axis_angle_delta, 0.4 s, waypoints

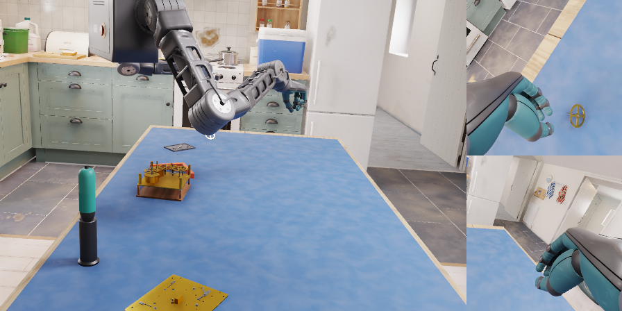R 554 -203 263, 33 25 -91, 92 11 37, 6, tips 15 36 124, 23 58 125, 6 58 125, -10 40 66. L 510 434 105, -36 -27 -89, -72 -53 45, 11, tips 15 -33 125, 24 -60 125, 6 -60 125, -10 -40 66. Base. Camera -464 -1583 567, 47 83 -28, 88 -48 6

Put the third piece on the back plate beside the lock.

right position: 0.0 0.0 0.0; rotation: 0.62 0.41 -0.67 0.2; gripper: 0.7; thumb: 0.0 0.0 0.0; index: 0.0 0.0 0.0; middle: 0.0 0.0 0.0; ring: 0.0 0.0 -0.1
left position: -1.2 -0.8 0.0; rotation: -0.06 -0.02 1.00 12.3; gripper: 1.2; thumb: 0.0 0.0 0.0; index: 0.0 -0.1 0.0; middle: 0.0 0.0 0.0; ring: 0.0 0.0 0.0
base: 0.0 0.0 0.0
